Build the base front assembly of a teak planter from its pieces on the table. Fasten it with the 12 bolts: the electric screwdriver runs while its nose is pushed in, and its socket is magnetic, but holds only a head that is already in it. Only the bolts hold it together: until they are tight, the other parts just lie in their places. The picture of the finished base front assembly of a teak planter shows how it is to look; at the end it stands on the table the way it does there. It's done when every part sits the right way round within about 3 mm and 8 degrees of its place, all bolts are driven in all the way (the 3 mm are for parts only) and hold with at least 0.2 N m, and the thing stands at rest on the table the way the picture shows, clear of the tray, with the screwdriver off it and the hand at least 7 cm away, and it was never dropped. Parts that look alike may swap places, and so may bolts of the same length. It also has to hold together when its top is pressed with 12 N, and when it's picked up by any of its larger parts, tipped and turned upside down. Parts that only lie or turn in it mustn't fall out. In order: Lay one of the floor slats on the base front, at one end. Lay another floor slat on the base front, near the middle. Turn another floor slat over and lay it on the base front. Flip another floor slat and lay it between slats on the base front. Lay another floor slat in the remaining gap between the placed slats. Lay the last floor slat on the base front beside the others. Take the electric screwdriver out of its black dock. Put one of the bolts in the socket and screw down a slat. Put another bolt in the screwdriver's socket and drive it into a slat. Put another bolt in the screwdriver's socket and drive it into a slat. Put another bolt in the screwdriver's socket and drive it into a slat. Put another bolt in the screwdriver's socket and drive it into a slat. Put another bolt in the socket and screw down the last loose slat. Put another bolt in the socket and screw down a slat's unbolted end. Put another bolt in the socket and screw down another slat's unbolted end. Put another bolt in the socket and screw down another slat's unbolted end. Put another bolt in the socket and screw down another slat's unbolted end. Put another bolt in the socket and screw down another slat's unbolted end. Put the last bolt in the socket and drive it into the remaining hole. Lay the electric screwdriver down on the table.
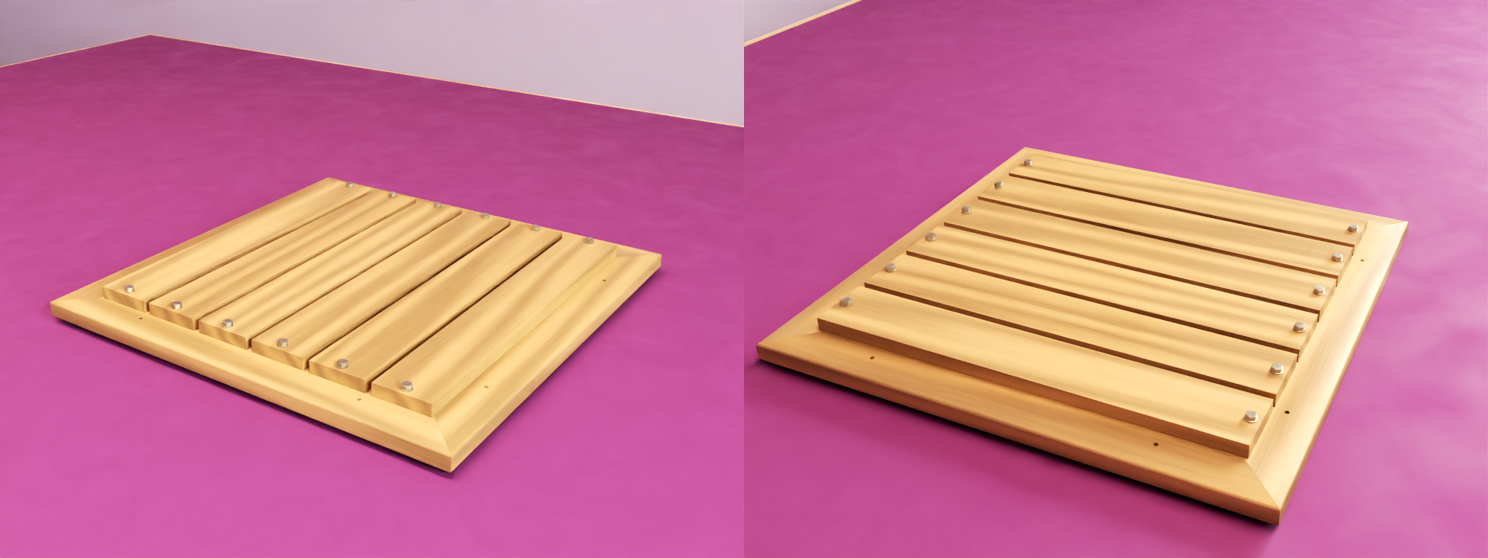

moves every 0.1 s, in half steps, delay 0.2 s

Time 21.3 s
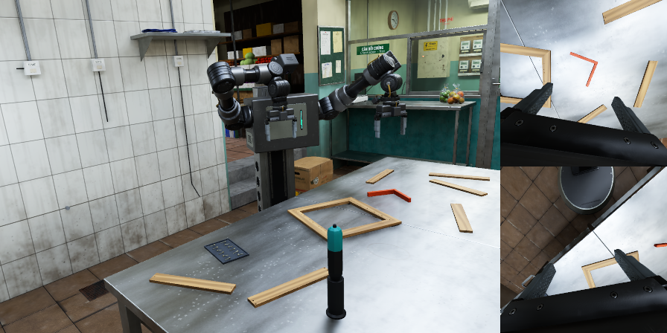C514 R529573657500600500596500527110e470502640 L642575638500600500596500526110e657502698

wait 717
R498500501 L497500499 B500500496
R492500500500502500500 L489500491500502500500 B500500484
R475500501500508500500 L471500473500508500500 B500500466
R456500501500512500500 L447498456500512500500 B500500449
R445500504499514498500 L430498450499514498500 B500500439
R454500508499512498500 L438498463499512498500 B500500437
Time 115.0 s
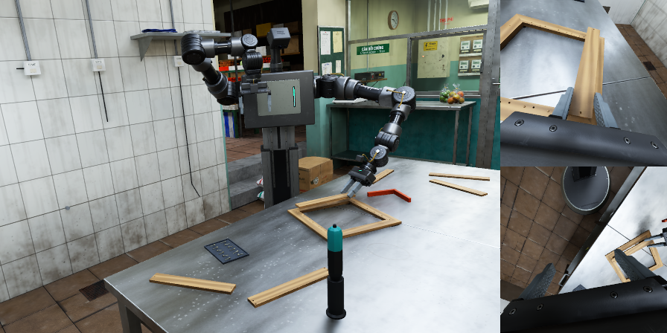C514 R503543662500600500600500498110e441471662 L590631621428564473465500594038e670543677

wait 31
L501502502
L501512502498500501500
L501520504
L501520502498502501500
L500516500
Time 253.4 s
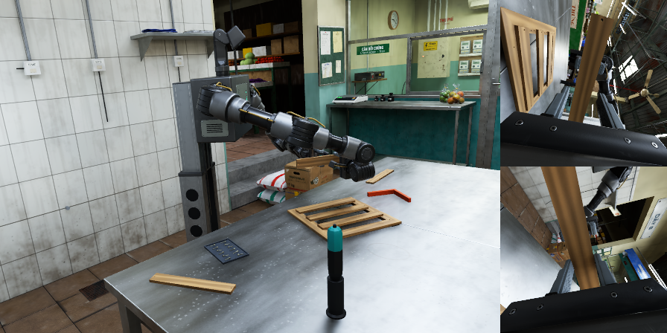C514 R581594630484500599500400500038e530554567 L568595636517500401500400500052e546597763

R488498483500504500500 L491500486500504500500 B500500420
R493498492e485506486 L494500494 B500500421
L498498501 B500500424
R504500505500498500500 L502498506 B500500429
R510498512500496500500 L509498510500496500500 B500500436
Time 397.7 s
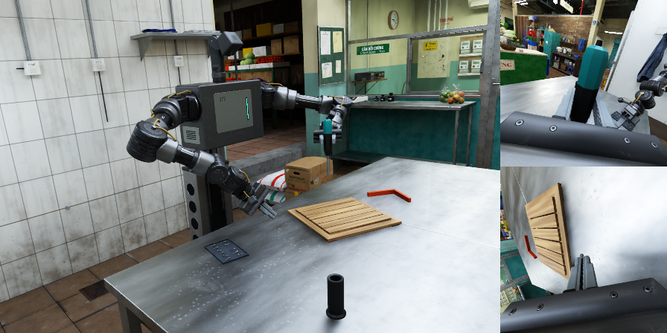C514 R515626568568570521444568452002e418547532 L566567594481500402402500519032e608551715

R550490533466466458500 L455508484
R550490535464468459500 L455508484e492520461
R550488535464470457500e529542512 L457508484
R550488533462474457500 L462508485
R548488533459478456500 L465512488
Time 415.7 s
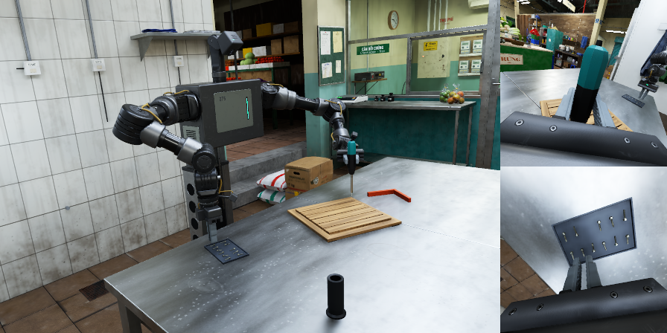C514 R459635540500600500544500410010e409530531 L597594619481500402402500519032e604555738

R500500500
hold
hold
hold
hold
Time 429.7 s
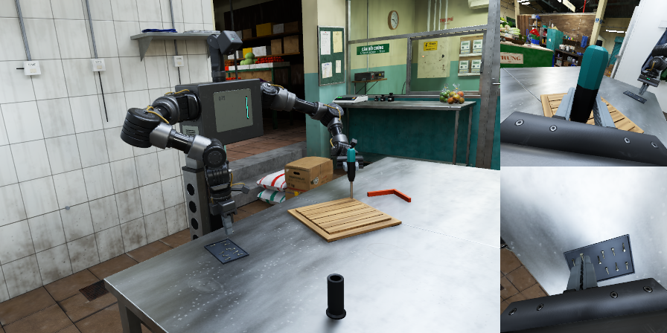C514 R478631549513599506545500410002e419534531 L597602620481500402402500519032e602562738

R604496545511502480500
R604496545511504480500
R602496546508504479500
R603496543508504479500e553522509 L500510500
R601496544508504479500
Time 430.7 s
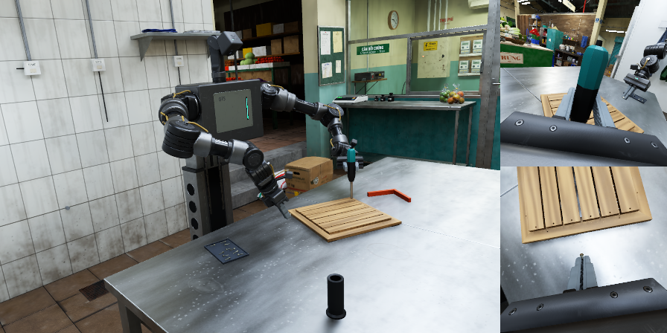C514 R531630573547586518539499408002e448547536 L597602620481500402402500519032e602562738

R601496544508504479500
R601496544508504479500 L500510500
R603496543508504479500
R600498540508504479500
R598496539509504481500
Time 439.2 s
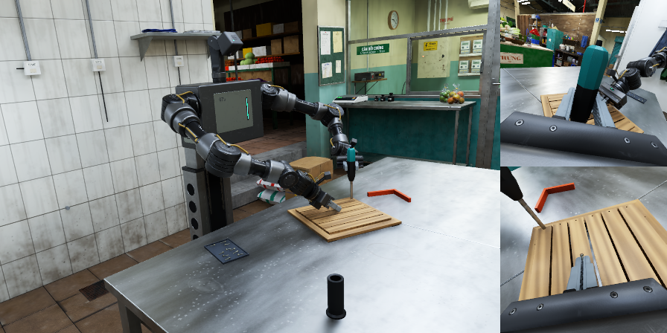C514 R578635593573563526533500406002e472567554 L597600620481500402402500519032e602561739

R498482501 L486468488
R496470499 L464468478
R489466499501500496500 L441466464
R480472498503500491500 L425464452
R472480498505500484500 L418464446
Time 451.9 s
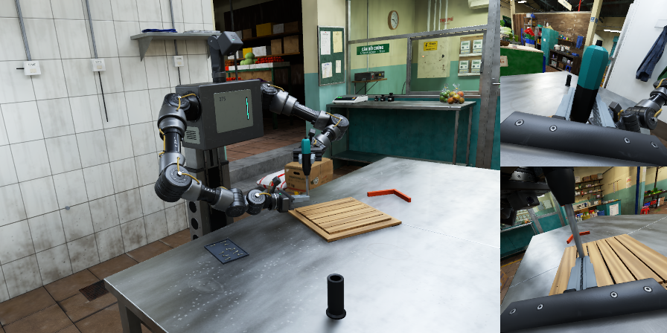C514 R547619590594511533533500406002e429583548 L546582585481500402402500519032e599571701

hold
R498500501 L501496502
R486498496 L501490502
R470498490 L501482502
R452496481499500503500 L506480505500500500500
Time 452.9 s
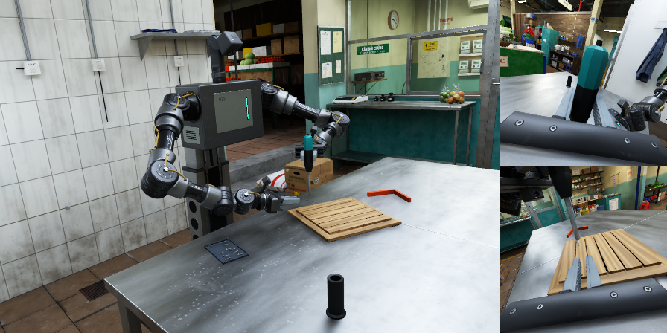C514 R533619582591523534535498406011e416571541 L550580587481500402402500519032e602568706

R420512424472490551500 L573514534
R418514423472488553500 L573514534
R415514422473488554500e500410479 L573514534e510474545
R415516422473490554500 L573514534
R415512420472490553500 L573514532
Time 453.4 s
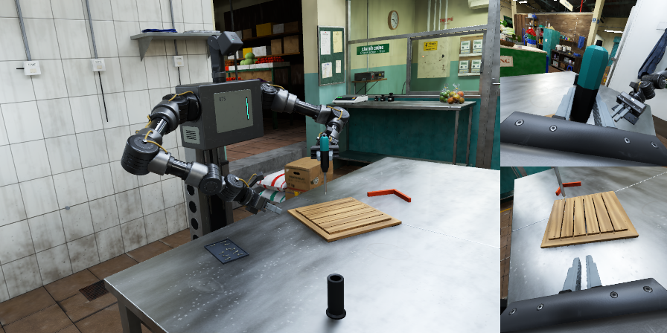C514 R513623564569565531545494411011e409548533 L568583595481500402402500519032e604562720

R412510418470488553500 L575514531
R415506420470488553500e541440491 L573514532
R415506420472490553500 L575514531
R423506425475490549500 L570516531
R429508434476492545500 L565518528
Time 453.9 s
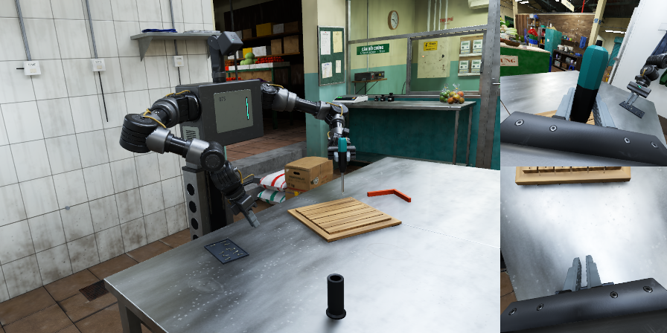C514 R492626544531594515556495417011e415533531 L587587604481500402402500519032e604558729

R446514448481494533500 L551518522
R462526466486496523500 L533522513
R480536481492496515500 L515526508
R493536492e523512501 L503524501
R497526499 L500516500
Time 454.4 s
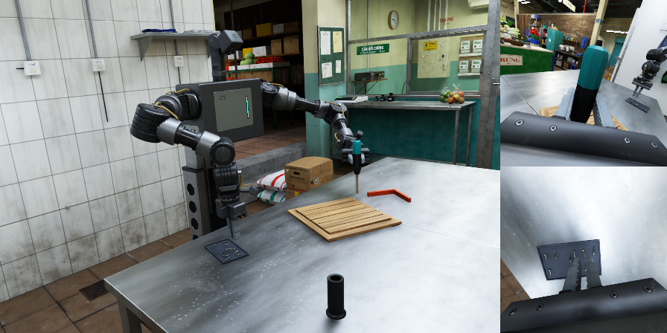C514 R477631530501600501561500421011e424531530 L601593609481500402402500519032e604559732

L498506501
hold
hold
hold
L500498500
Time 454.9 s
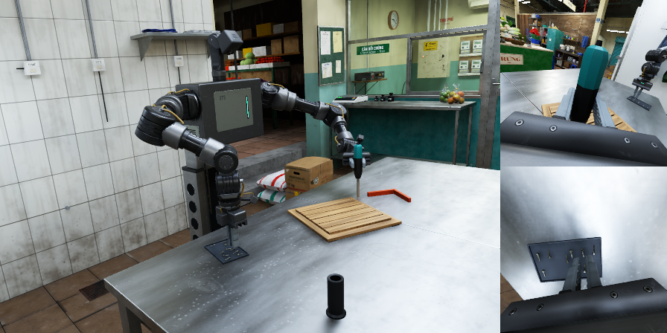C514 R477635530500600500562500421011e426532531 L601596609481500402402500519032e603560731

R500500500
hold
hold
hold
hold
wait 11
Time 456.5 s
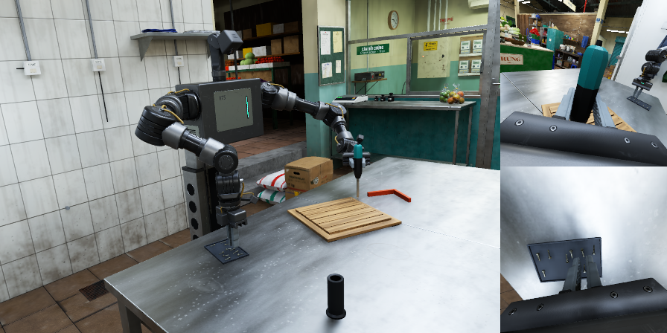C514 R477635530500600500562500421011e426532531 L601596609481500402402500519032e603560731

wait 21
L501502502
L501504502
L500504500
L500504500
hold
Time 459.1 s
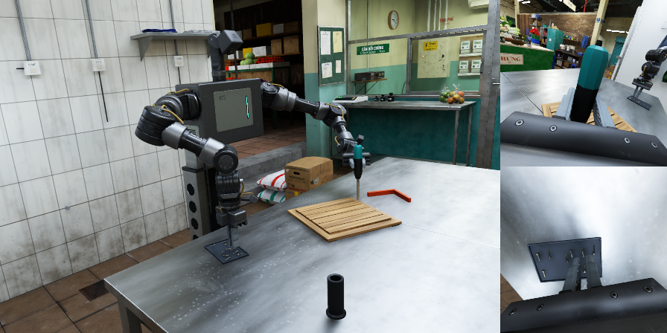C514 R477635530500600500562500421011e426532531 L601597610481500402402500519032e603561731

L500504500
L500502500
L500502500
hold
hold
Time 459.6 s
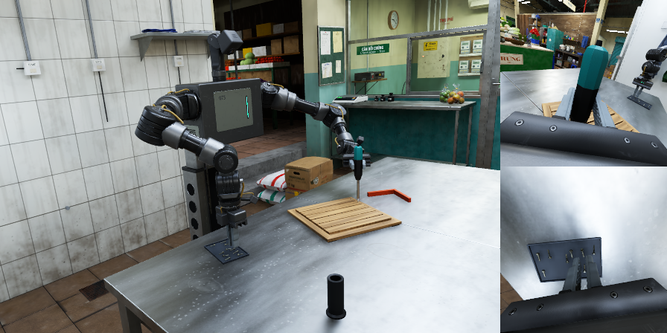C514 R477635530500600500562500421011e426532531 L601598610481500402402500519032e603562730

hold
hold
hold
hold
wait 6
L500500500500500500500
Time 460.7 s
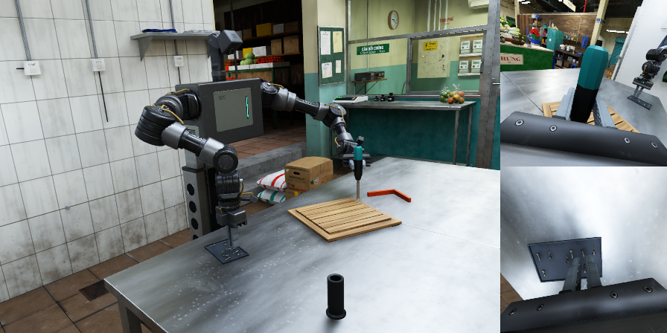C514 R477635530500600500562500421011e426532531 L601598610481500402402500519032e603562730

hold
hold
hold
hold
hold
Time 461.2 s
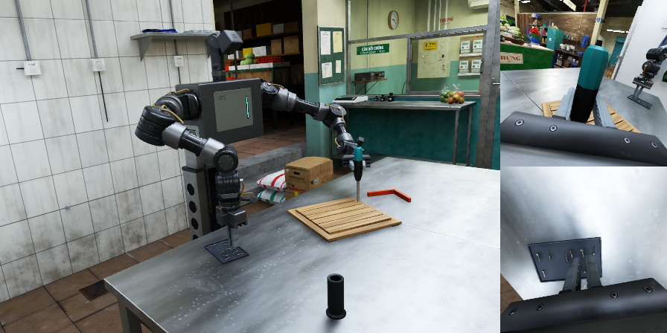C514 R477635530500600500562500421011e426532531 L601599609481500402402500519032e603562730

hold
hold
hold
hold
hold
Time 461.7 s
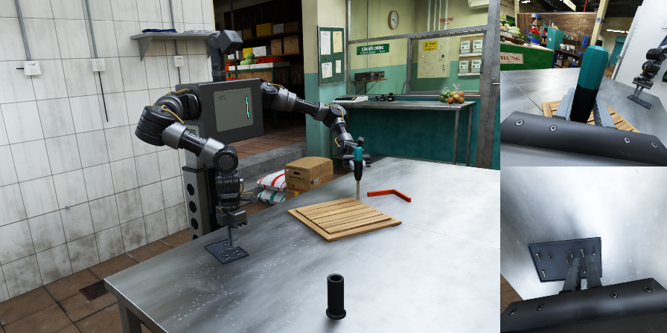C514 R477635530500600500562500421011e426532531 L601598609481500402402500519032e603562730

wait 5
L500500500
hold
L501502502
L501500504
L499500504
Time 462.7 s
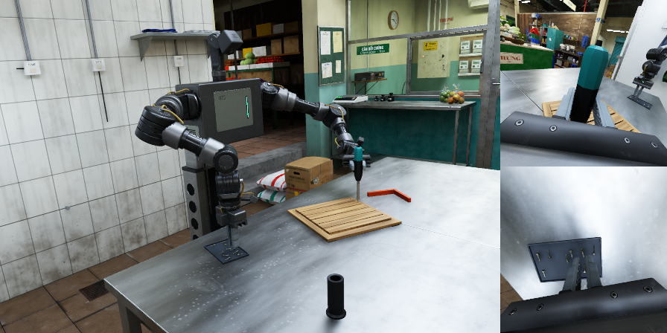C514 R477635530500600500562500421011e426532531 L601599609481500402402500519032e603562730

hold
L497500503
L496500501
L496502499
L497500499
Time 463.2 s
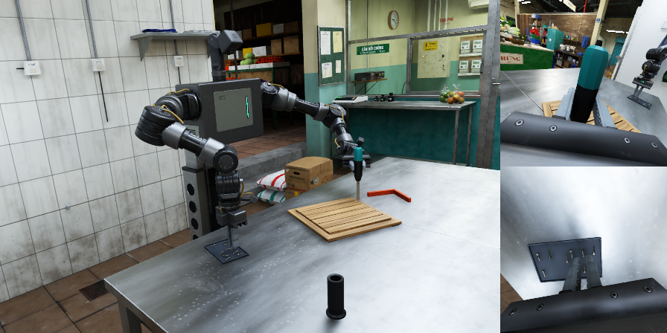C514 R477635530500600500562500421011e426532531 L601599610481500402402500519032e603562730

L499500498
hold
L501500502
hold
L501498502
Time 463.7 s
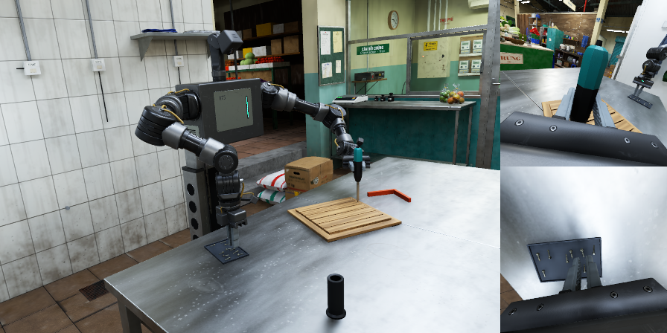C514 R477635530500600500562500421011e426532531 L601600609481500402402500519032e603563730

hold
hold
hold
hold
hold
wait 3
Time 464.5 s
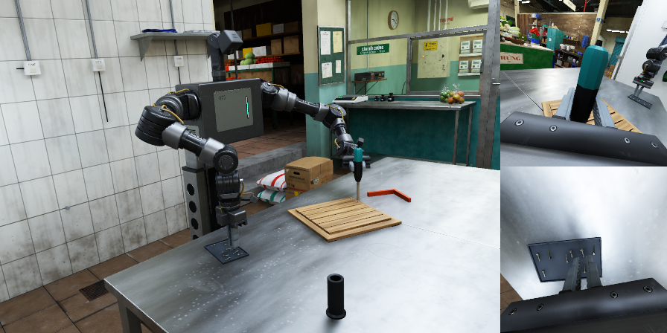C514 R477635530500600500562500421011e426532531 L601600610481500402402500519032e603563730

hold
hold
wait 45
L501504502
L501510502
L498514501502500499500
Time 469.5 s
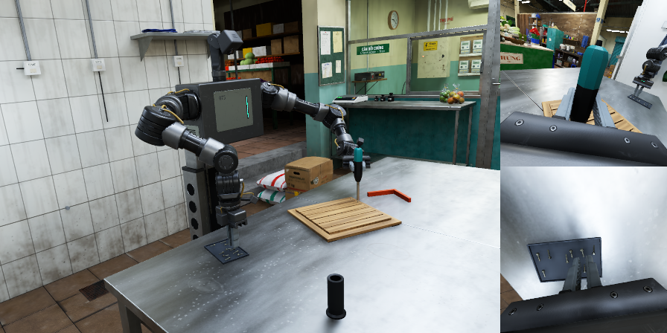C514 R477635530500600500562500421011e426532531 L601600610481500402402500519032e602563730

L498514501
hold
hold
L501510502
hold
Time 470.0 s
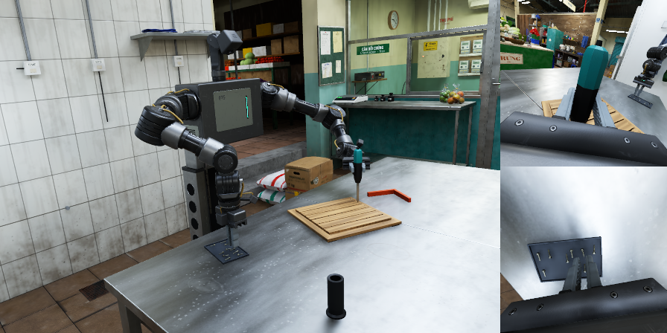C514 R477635530500600500562500421011e426532531 L601601609481500402402500519032e602564729

hold
hold
Le491516511
R502506499500502500500
R500518500500504500500 L501510504
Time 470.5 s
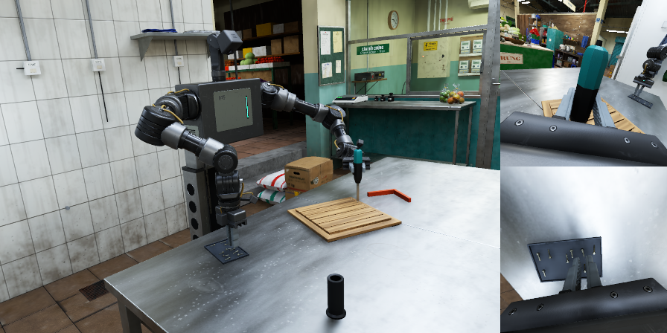C514 R477635530500600500562500421011e426532531 L601601609481500402402500519032e602565730

R500526500500506500500
R497526499 L503512501
R500522500500504500500
R500518500 L501510502
R502514499
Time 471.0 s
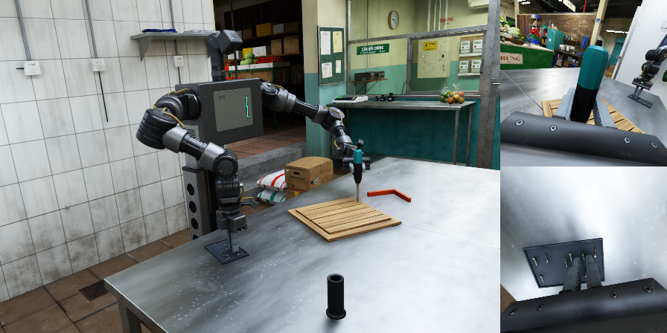C514 R477640530500600500559500419011e426536531 L601601609481500402402500519032e601566731

hold
L501512502
R502502499500498500497
hold
hold
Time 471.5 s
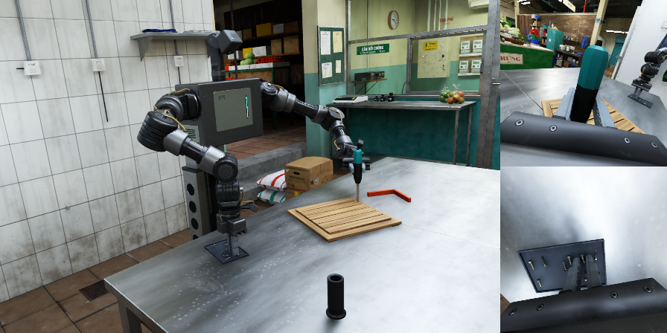C514 R477642530500600500558500419011e427537531 L601602610481500402402500519032e601566731

hold
R500502500500500500497
L501512502
hold
hold
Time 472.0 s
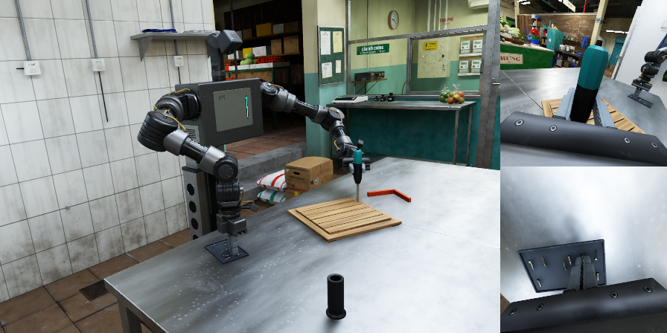C514 R477642530500600500559500419001e427537531 L601602610481500402402500519032e601566731

hold
R500502500500500500505
hold
L503512501
hold
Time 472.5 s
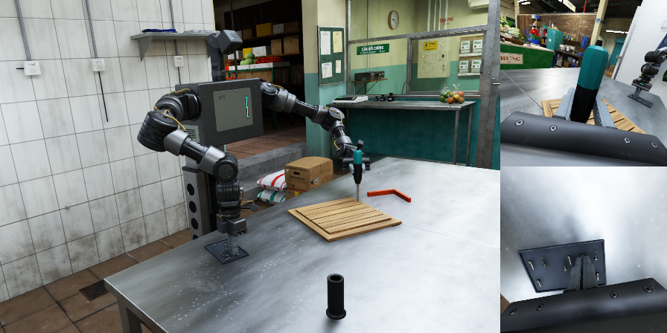C514 R477642530500600500559500419002e427537531 L601602610481500402402500519032e601566731

hold
hold
hold
L501510502
hold
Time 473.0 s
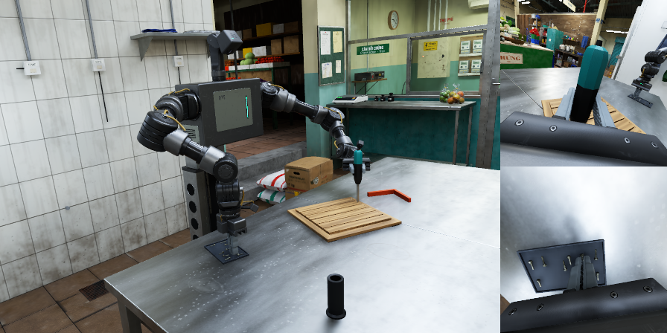C514 R477642530500600500559500419002e427537531 L601602610481500402402500519032e601567730

R500500500 L501512502
R500486500
R503468501
R511454503501502497500
R522454510503502495500
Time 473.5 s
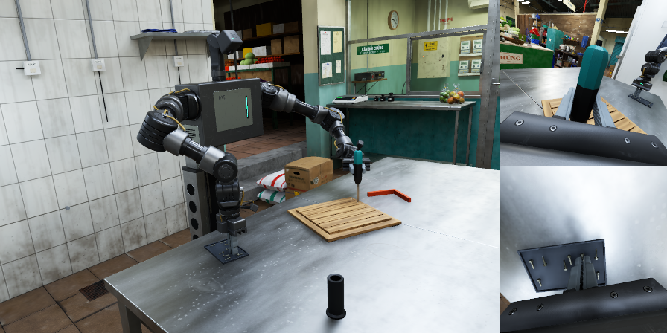C514 R477640530500600500559500419002e426535531 L601602609481500402402500519032e601567730

R544466520506502492500
R566482532509504487500
R586494542509506482500
R596498548511508480500 L503512501
R598498552510508478500
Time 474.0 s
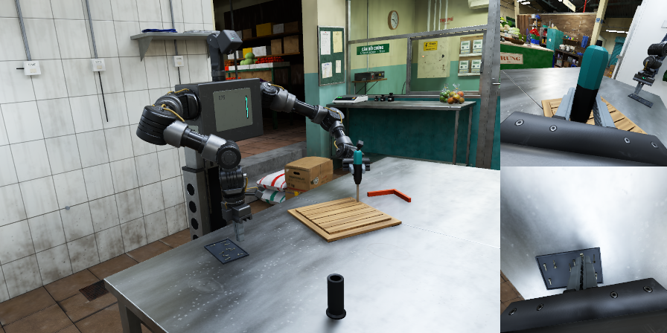C514 R487632535508600504556499417002e429533531 L601602610481500402402500519032e601567730

R599498551512508477500e537516505
R598498552512506477500
R599496549510506478500
R601496550510508478500
R598498547511508480500
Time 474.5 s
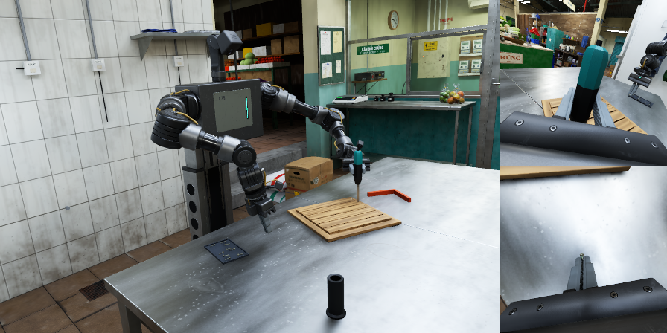C514 R512631548526596512551497414002e439538532 L601602609481500402402500519032e601567731

R597498550512508479500 L501510502
R597496550512508477500
R597496550510506478500
R599496549510506478500 L501510502
R601496548510508478500
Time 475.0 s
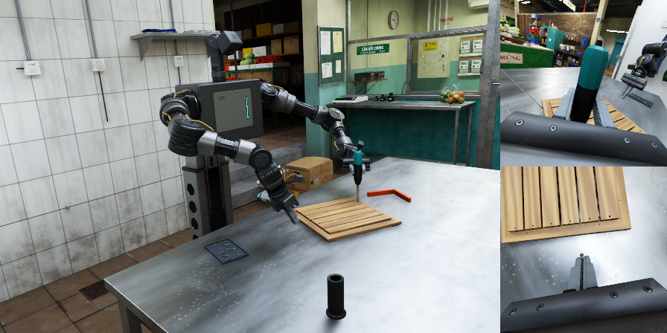C514 R534630560543589519545497411002e448544536 L601603609481500402402500519032e601567731

R600496547510508478500 L501512502
R598496547510508478500
R599496549512508477500
R596496548510508478500
R593496544511506480500
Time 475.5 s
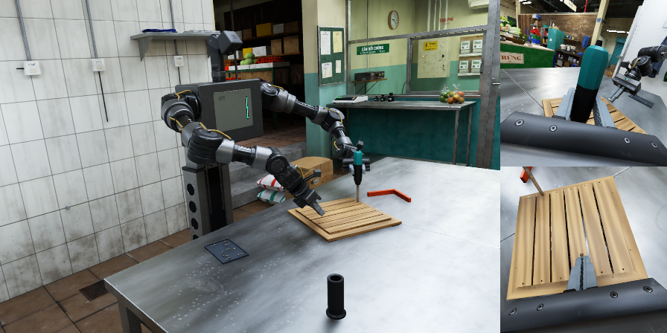C514 R562628574561576524538498407002e464556544 L601603610482500402402500518032e601567731

R574504536507506483500
R551514524505504488500
R526528511502502493500
R511534503
R502532499
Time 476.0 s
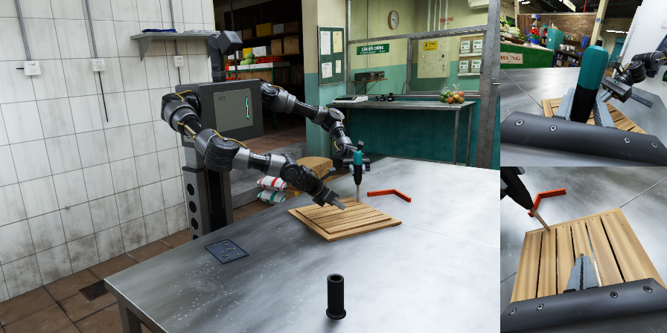C514 R580629583572565525533500406002e472563552 L601603610481500402402500519032e601567731

R500522500
R500514500
hold
hold
hold
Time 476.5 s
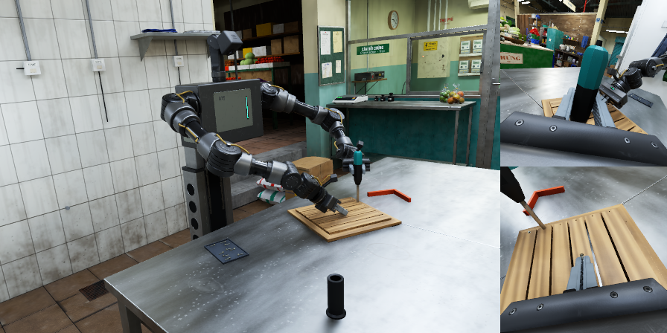C514 R582635583573563526533500406002e473567555 L601603610481500402402500519032e601567731

L503512501
hold
hold
hold
hold
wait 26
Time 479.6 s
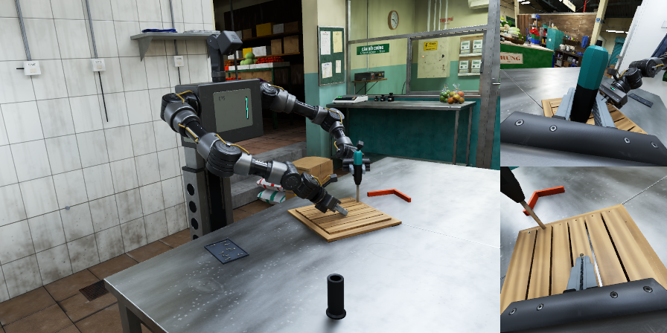C514 R582635583573563525533500406002e473567555 L601603610481500402402500519032e601567731

hold
hold
hold
hold
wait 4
L501508502
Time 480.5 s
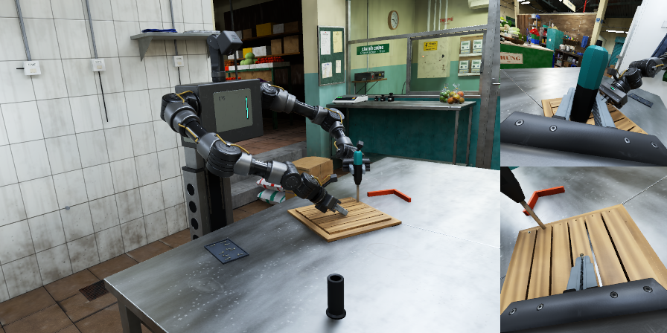C514 R582635583573563525533500406002e473567555 L601603610481500402402500519032e601567731

L501500502
L503494501
L503490501
L501486502
L501478502
R497500499 L499470503
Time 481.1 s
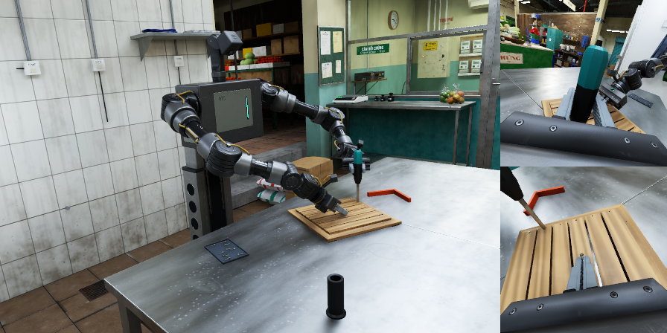C514 R582635583573563526533500406002e473567555 L601601609481500402402500519032e601566731

R497492499 L497468499
R498480501e500480492 L482466489e506482498
R496468501501500497500 L459468481
R489468504502500493500 L435466472
R476474503503500491500 L419466467
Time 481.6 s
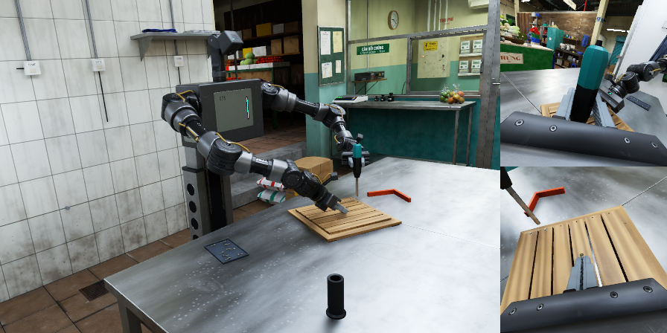C514 R582631583573564526533500406002e473564554 L597594608481501402402500519032e603562732

R464480507505500484500 L410462461
R457482509508500479500 L410464461
R447484512511500474500 L410462461e501508456
R440482514511500469500 L411460463
R436482516511500467500 L409460461
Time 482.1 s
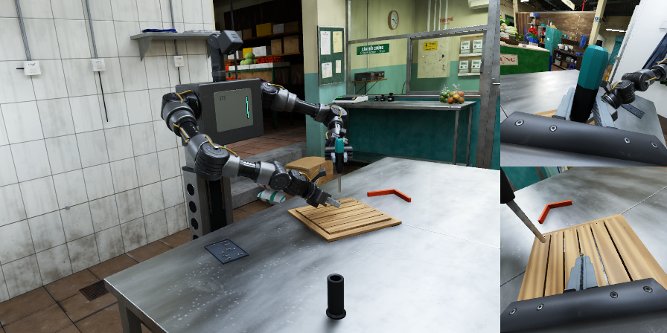C514 R572626585581551528533500406002e458569548 L576585598481501402402500519032e603563725

R433482514511500467500 L407462462
R435482514511500469500 L413462462
R438484515510500470500 L417464463e490516432
R446486515508500472500 L432476469
R454488512507500477500 L447494479498500501500
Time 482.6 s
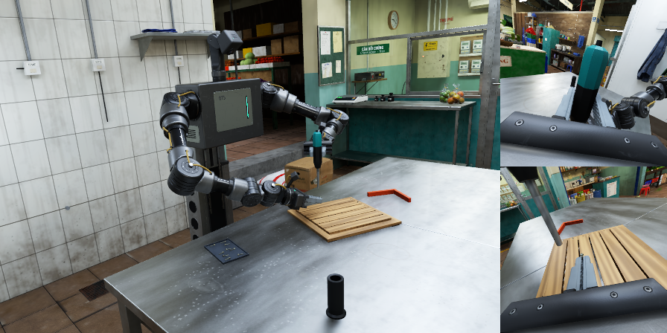C514 R556621588592525532533500405002e437579547 L553575588481501402402500519032e601568709

R465490509507500483500 L470512490
R477492507505498488500 L489524497
R487496504502500493500 L500520500
R494500502
hold
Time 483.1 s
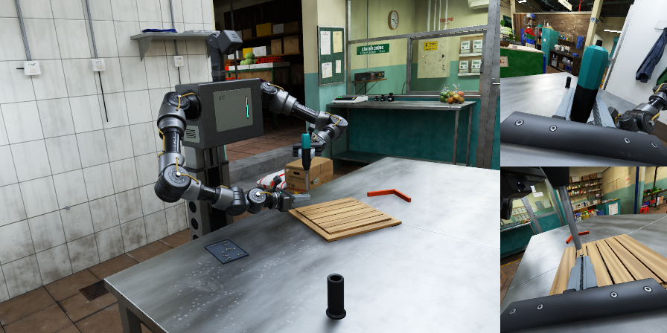C514 R548619590594511533533500406002e428584549 L546578585481500402402500519032e598573703

hold
hold
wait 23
L499500503
L501504502
L501506502
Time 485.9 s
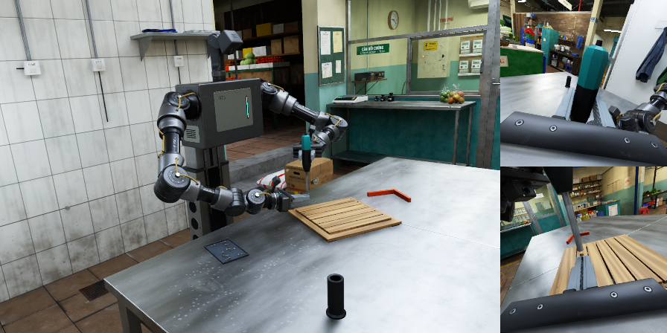C514 R548619590594510532532500405002e428584549 L546578585481501402402500519032e598573704

L500506500
L498504501
L498504501
hold
hold
